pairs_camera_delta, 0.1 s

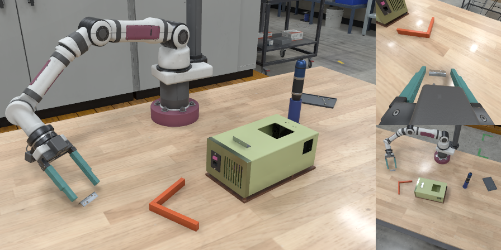R -251 151 939, 64 76 -5, -51 38 -77, 64. Camera 583, 0 -90 -44

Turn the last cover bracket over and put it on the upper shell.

position x=+0 y=+4 z=+2
